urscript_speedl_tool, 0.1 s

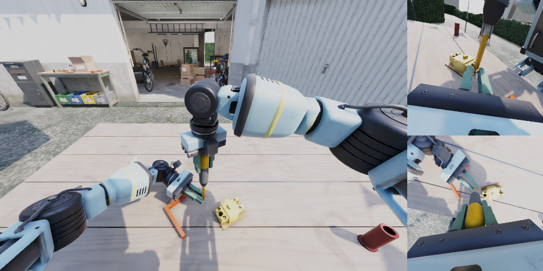R 1 304 288, 0 100 0, 88 0 48, 31. L -9 480 294, 86 16 -49, -50 -1 -87, 14. Base. Camera 554, 0 56 83, 100 0 0

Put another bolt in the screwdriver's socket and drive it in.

speedl(in_tool([0.000, 0.000, -0.040, 0.00, 0.00, 0.00]), a=5) # right
rq_move(254) # right
speedl(in_tool([0.004, -0.002, -0.016, 0.00, 0.00, 0.00]), a=5) # left
rq_move(213) # left
set_base([0.000, 0.000, 0.00])
